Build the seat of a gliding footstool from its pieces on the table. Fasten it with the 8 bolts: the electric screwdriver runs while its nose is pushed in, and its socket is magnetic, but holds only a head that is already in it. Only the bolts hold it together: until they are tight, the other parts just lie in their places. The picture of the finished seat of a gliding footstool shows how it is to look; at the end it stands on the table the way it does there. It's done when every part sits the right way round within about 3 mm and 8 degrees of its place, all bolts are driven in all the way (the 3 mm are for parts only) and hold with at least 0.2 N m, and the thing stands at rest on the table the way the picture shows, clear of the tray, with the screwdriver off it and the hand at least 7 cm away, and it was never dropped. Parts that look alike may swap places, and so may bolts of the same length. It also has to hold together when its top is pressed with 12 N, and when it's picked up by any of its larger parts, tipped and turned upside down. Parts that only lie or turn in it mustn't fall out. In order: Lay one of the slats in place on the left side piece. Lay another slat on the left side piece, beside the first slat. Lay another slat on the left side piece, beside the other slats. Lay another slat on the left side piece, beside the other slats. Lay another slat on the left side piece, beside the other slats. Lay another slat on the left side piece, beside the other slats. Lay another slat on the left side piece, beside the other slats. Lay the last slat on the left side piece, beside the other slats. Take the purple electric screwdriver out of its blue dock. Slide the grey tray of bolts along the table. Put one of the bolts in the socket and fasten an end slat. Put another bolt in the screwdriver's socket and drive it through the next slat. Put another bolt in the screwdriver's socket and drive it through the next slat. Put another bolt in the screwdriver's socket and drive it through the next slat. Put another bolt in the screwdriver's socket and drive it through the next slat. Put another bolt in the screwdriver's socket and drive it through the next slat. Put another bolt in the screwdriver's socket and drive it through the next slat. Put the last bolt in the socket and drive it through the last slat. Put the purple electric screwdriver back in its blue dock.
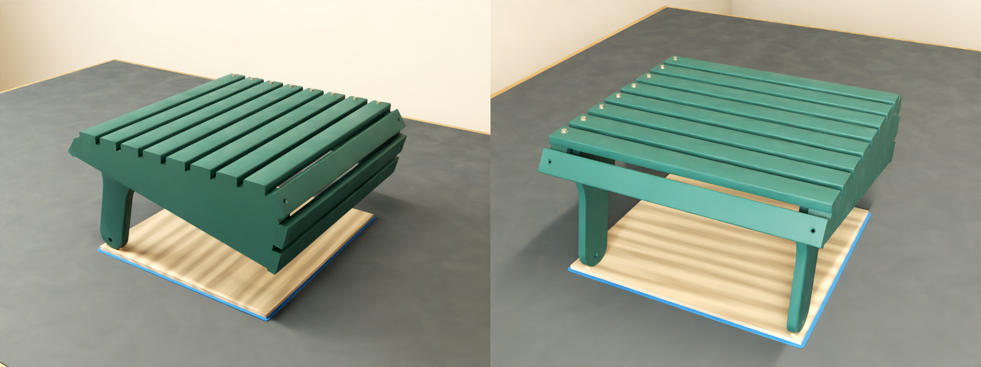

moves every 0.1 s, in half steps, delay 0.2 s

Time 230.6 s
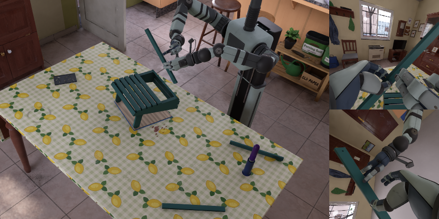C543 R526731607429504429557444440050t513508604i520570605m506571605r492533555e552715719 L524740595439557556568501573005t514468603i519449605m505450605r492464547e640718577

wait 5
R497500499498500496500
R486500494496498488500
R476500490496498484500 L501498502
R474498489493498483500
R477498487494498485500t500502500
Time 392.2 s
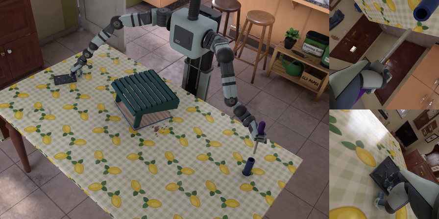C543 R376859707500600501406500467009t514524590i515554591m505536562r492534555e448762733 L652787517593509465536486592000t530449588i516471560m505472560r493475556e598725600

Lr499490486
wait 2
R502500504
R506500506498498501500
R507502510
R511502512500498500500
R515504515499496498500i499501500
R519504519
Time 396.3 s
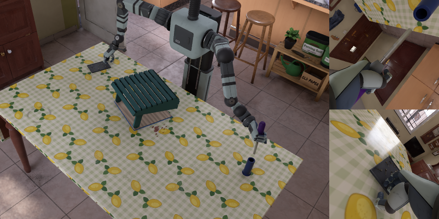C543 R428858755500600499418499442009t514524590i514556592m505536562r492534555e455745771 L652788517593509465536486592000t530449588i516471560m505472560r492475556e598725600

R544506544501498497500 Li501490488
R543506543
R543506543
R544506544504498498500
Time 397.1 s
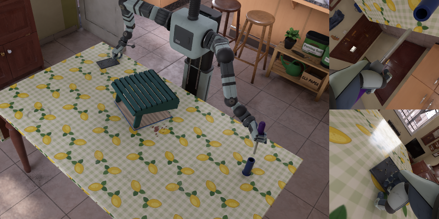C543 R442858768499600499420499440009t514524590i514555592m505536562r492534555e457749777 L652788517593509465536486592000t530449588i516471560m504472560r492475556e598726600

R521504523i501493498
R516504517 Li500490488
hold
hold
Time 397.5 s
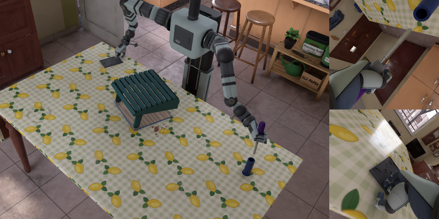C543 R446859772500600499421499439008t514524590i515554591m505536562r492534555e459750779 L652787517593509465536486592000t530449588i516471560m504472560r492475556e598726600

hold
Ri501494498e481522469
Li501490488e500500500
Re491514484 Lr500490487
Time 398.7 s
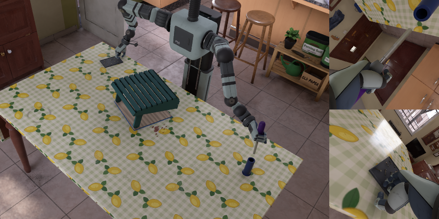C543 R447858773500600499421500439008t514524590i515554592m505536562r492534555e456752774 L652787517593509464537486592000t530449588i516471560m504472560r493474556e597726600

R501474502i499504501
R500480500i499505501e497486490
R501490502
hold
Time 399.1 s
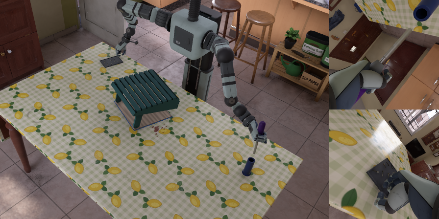C543 R447853773501600500421500439007t514524590i515551591m505536562r492534555e454750770 L652787517593509464537486592000t530449588i516471560m505472560r493475556e597726600

hold
hold
hold
hold
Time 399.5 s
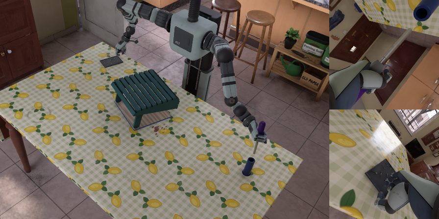C543 R447852773501600500421500439009t514524590i515555591m505536562r492534555e454749770 L652787517593509464537486592000t530449588i516471560m505472560r492475556e597726601

hold
hold
hold
hold
hold
Lr499491485
hold
hold
Li501491488
hold
hold
hold
Lr500490486
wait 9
Lm500491488
hold
hold
hold
hold
Lr499490486
hold
hold
hold
hold
hold
hold
hold
hold
Li501490488
L501496502
L501482502
L502466504
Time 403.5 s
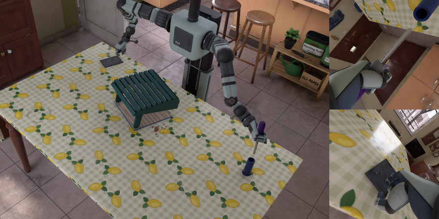C543 R447852773501600500421500439009t514524590i515555591m505536562r492534555e454749770 L652787517593509465536486592000t530449588i516471560m505472560r493475556e597726600

L502452504
R501500502 L501448502m499491487
L501472502
L501506502
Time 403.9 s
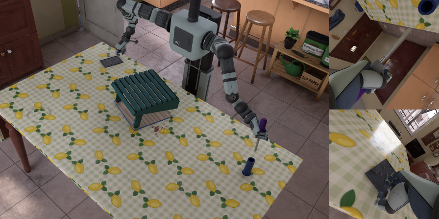C543 R447852773501600500421500439009t514524590i515555591m505536562r492534555e454749770 L652780517593509464537486592000t530449588i517471560m505472560r493475556e597722602

L501516502
hold
hold
hold
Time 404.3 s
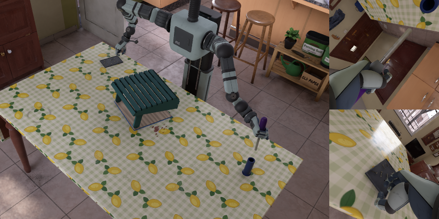C543 R447852773501600500421500439009t514524590i515555591m505536562r492534555e454749770 L652780517593509465537486592000t530449588i516471560m504472560r493475556e597721603

hold
hold
B499499500
B496495500
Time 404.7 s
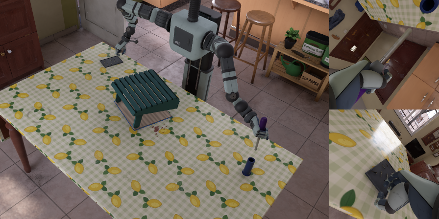C543 R447852773501600500421500439009t514524590i515555591m505536562r492534555e454749770 L652780517593509465536486592000t530449588i516471560m504472560r493475556e597721603

Lm500491487 B491488500
B485479500
B478471500
B473464500
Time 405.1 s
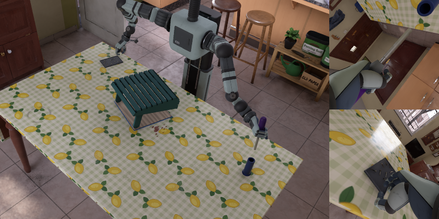C543 R446852776500600500421500439009t514524590i515555591m505536562r492534555e454749773 L652781520593510465536486592000t530449588i516471560m504472560r493475556e596721605

B469458500
B465452501
B461448501
B459445500
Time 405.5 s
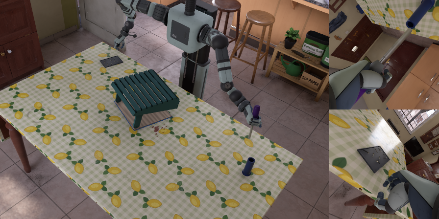C543 R442852796500600500421500439009t514524590i515555591m505536562r492534555e450749791 L648780540593509465536486592000t530449588i516471560m505472560r493475556e593721623

Li500490488 B458444500
B458443500
B458443501
B459445500
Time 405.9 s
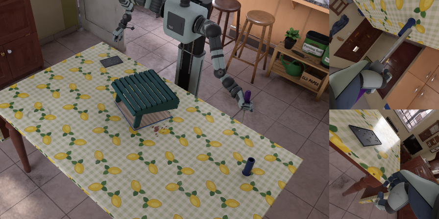C543 R436852824501600500421500439009t514524590i515555591m505536562r492534555e444749818 L642780568593509465536486592000t530449588i516471560m504472560r493475556e587721650

B461448500
B464452500
Li501490488 B468457501
B473464501
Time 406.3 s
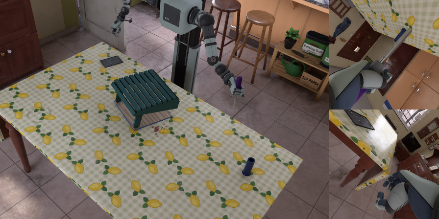C543 R431852849501600500421500439009t514524590i515555591m505536562r492534555e438749846 L636780593593509465536486592000t530449588i516471560m504472560r493475556e581721678

B478471500
B484478500
B490486500
hold
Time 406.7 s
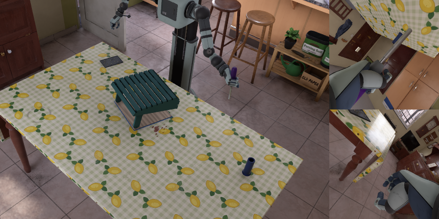C543 R426853869501600500421500439009t514524590i515555591m505536562r492534555e434749865 L632780614593509465536486592000t530449588i516471560m504472560r493475556e577721698

hold
Lm500491487
hold
hold
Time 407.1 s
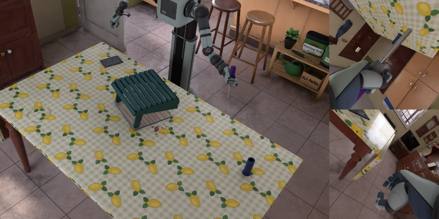C543 R425852872501600500421500439009t514524590i515555591m505536562r492534555e433749869 L632780616593509465536486592000t530449588i516471560m505472560r493475556e576722702

hold
hold
hold
hold
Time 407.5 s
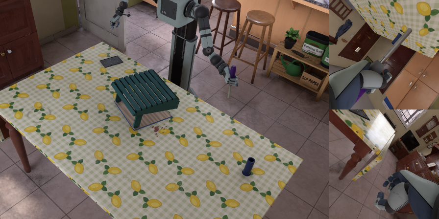C543 R426852872501600500421500439009t514524590i515555591m505536562r492534555e433749869 L632780617593509465536486592000t530449588i516471560m505472560r493475556e576721702

hold
hold
hold
hold
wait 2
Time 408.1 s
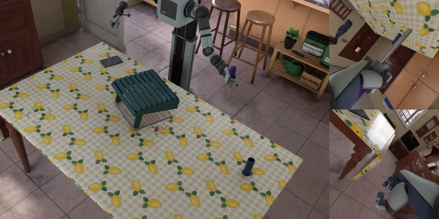C543 R426852872501600500421500439009t514524590i515555591m505536562r492534555e433749869 L632780616593509465536486592000t530449588i516471560m505472560r493475556e576721702

Li502490488
hold
hold
hold
Li501490488
hold
hold
Lr499490487
Li500490488
hold
hold
hold
hold
hold
hold
hold
hold
Lr499491486
hold
hold
Li501490488
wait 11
Lr500490486
R501498502t500501500i500499500 L501496502
R501484502e499488494 L497482504501500502500
R500468500t500503499i500497499e498474488 L490466507504500503500
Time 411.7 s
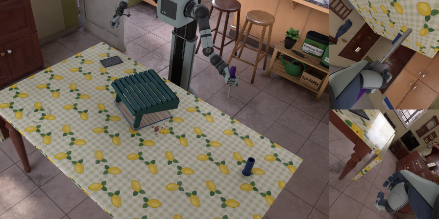C543 R426852872501600500421500439009t514524590i515555591m505536562r492534555e433749869 L632780616593509465536486592000t530449588i516471560m505472560r492475556e576721702

R501456488505496497500t501506498i501495498m500500498r500500498e493454470 L470462516512502505500
R500454475511490494500t501509496i501492496m500500497e491438453 L447468528520504507500
R496462450518482491500t501508497i501492497r500500497e492428430 L425480538524506510500
R493470424520476487500m500500497 L412492547525506514500
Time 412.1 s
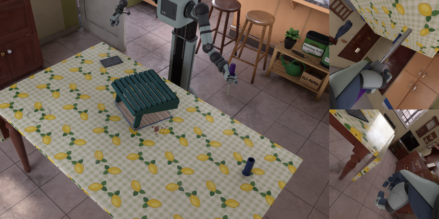C543 R426847871501600501421502438004t514527589i515552591m505536561r492534555e432744866 L629776618593512465537483591000t530449588i516471560m505472560r493475556e575716705

R492472405517472486500t501504499i501496499m500500497r500500498 L404498549524506514500
R491476396514474488500t499494503i499505504m500501504r500500503 L403504548521506514500
R492482393510476490500 L404508549519506515500r499491485
R492486393508476489500t499495503 L405508551517506516500
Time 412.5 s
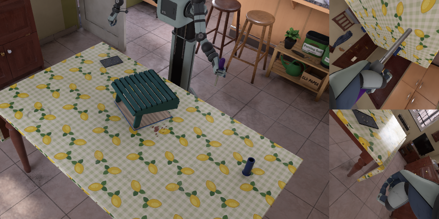C543 R424840857508599515433516428000t515535587i516545588m505536557r492534552e430730847 L611774627590525464543471586000t530449588i516471560m505472560r493475556e568705715

R492490393503476489500 L407508550516506517500
R491494391502476492500t500499501 L407512548513504516500
R492498388501476493500 L406514549513504516500e476486527
R492498388499476494500 L404514549513506516500
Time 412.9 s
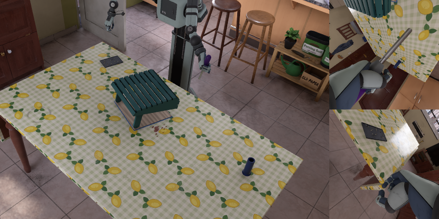C543 R422837834512597522448525418002t514529590i515550592m505537562r492534555e434724823 L591776636585538463550465579000t530449588i516471560m505472559r493475556e562698723

R490498392496476493500 L404512549513508516500r499490486
R487498396494476494500 L406514549513508516500
R490500397494476497500 L407514548511506517500
R491502396492474498500 L406514549511506517500
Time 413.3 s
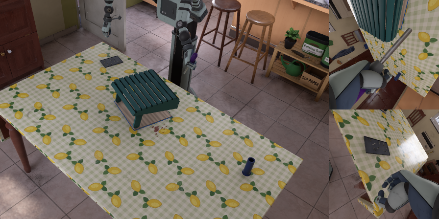C543 R421837814513596525462528412003t514528591i515550592m505537562r492534555e440722808 L573780645580548464556464574000t530449588i516471560m505472559r493475556e557695730

R491502394492472498500 L407516546510508515500
R488504393489470497500 L406518544510508515500i502490488
R489508395486468499500 L407520546509508518500m500491488
R490510401485468501500 L407518546509508518500e484506504
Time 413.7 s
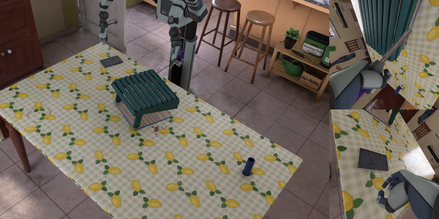C543 R418837788511597522483524404003t514528591i515550592m505537562r492534555e443725800 L550784656571561464565465568000t530449587i516471560m505472559r492475556e552694735

R490508410483466502500 L406520549509508518500
R493506420484466504500 L404520549510510519500
R495506437484470504500 L406522549510510519500r499490487
R499502451484474504500 L407520548509510520500i501490488m499491488
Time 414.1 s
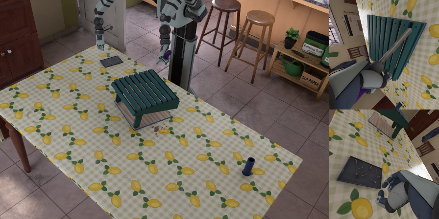C543 R415839767507599515506514401003t514528591i515550592m505537562r492534555e442733797 L530789665561571465572468561000t530449587i517471560m505472559r492475556e548695737

R500500462487478505500 L407520548509512520500
R499500469489482506500 L405518547509512520500
R501500472490486503500 L406518544509512520500
R500498475492492502500 L408520545510514522500
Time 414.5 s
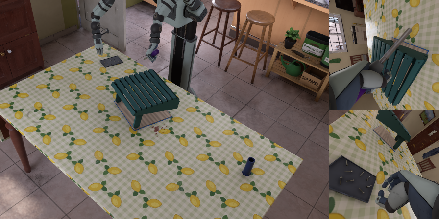C543 R414840755502600505525504403003t514528591i515550592m505537562r492534555e441740796 L509794675548580465581475554000t530449587i517471560m504472559r492475556e543697738

R501498486496496502500 L411520546510514522500i501490488
L412522547508514523500
R504498500 L411520546509516525500r500490487
L410520544510518527500
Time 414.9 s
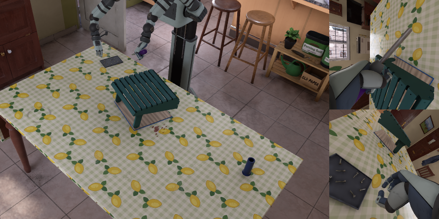C543 R413841750500600500532500405003t514528591i515550592m505537562r492534555e440744796 L489799685533589467588483544000t530449587i517471560m504472559r492475556e538701737

L410518544510520527500m500491488
L411520546509520529500
L415520541509522529500r499490487
L418518537509524529500
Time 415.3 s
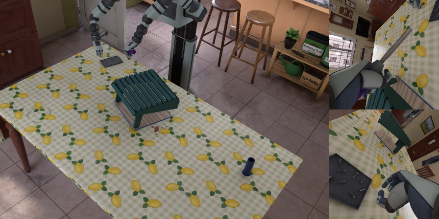C543 R413841750500600500532500405003t514528591i515550592m505537562r492534555e440744796 L469804694513595471595497532000t530449587i517471560m504472559r493475556e533707735

L427516533509524529500m500491489
L436516530509524529500
L447512524508522527500i500490488
L456510519507520526500
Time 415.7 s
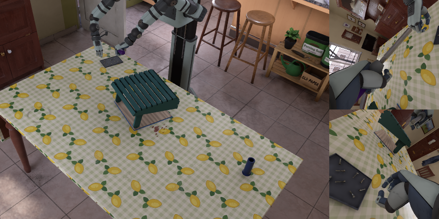C543 R413841750500600500532500405003t514528591i515550592m505537562r492534555e440744796 L450809703489597477597515517000t530449587i517471560m504472559r493475556e529716730

L462508518505518522500
L467506515505516518500t499498499
L471504513502510512500
L476502511502506508500i501491488
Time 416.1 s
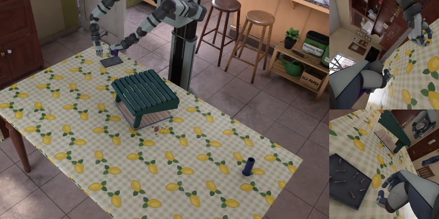C543 R413841749500600501532500405003t514528591i515550592m505537562r492534555e440744796 L439812707470594485595531504000t530449587i516471560m505472559r493475556e528726725

L485500510
hold
Li502491488
hold
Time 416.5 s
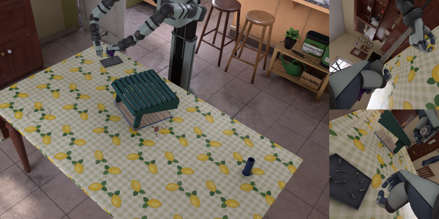C543 R413841750500600500532500405003t514528591i515550592m505537562r492534555e440744796 L433813710463592488593537500000t529449587i516471560m505472559r493475556e526731724

hold
Lr499490488
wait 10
L504496500499500498500
Li501490488
hold
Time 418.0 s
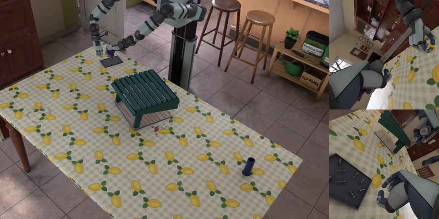C543 R413841750500600500532500405003t514528591i515550592m505537562r492534555e440744796 L433813710463592488593537500000t530449587i517471560m505472559r493475556e526731724

hold
hold
hold
hold
hold
hold
Lr498490487
hold
hold
Lr499490487
hold
hold
hold
hold
Lm501491489r500490487
hold
hold
hold
hold
Lm500491489
hold
Lm499491489
hold
hold
hold
hold
hold
Lr499490487
hold
hold
hold
Lm500491488
hold
Li501491488
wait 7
Lr498491486
hold
hold
Lr499490487
hold
hold
hold
Lr500490487
hold
Lm500491489
hold
hold
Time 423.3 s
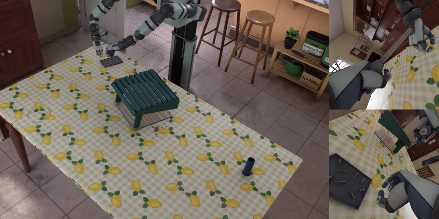C543 R413841750500600500532500405003t514528591i515550592m505537562r492534555e440744796 L433813710464592488593536500000t530449587i516471560m505472559r493475556e526731724

hold
hold
hold
hold
hold
hold
hold
hold
hold
hold
hold
Lr499490488
hold
hold
hold
hold
hold
hold
hold
hold
Lr499490487
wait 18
R503484501
R502466499
R502456499499506503500 Li502491488
R503460501499514507500
R503472501499522510500
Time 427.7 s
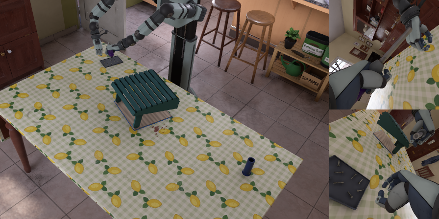C543 R413837749500600500532500405003t514528591i515550592m505537562r492534555e440741796 L433813710464592488593536500000t530449587i516471560m505472559r492475556e526731724

R503482501498530513500
R504490503497534515500
R502494504497536515500 Li501491488
R505496504496536514500
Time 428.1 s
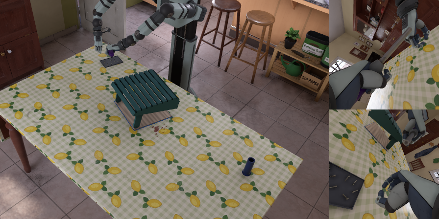C543 R413832749493600499515501401003t514528591i515550592m505537562r492534555e445732794 L433813710464592488593536500000t530449587i517471560m505472559r492475556e526731724

R505498504495536512500
R506498503492536511500
R506500506492536511500
R508502507491536509500
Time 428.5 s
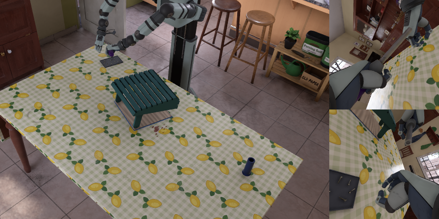C543 R413831750483599499488497401003t514528591i515550592m505537562r492534555e451726790 L433813710464592488593536500000t530449587i517471560m505472559r492475556e525731724

R508504507493536508500e526500477
R510506506492536507500
R511508508491536505500
R513510511491538505500
